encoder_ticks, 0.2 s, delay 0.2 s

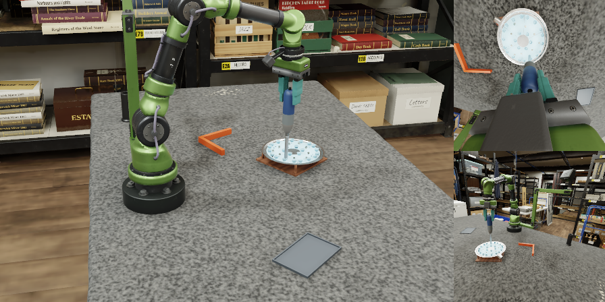R joints -5 14 9 93 -25 84 -48, 406 96 991, 4 4 -100, 61 -79 -1, 34. Camera -90 -1337 1534, 19 88 -43, 98 -21 1
1989,2209,2147,3101,1766,3002,1496,34

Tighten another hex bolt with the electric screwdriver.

1956,2234,2150,3068,1712,3041,1524,0
